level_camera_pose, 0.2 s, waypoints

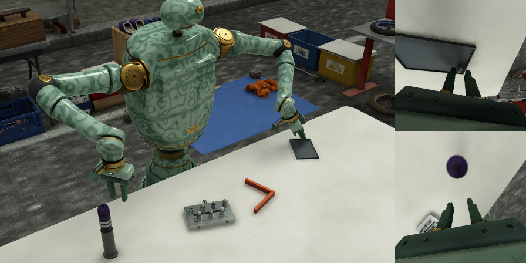R -262 938 1098, 0 100 0, -94 0 34, 32. L 460 1102 1681, 51 85 13, -5 -12 99, 21. Base. Camera 1132, -1 54 84, 100 1 0
R434735524500600500406500534032 L615775670551585513495488599021 B500500500

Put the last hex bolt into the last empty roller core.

L615777670551585513495488599021
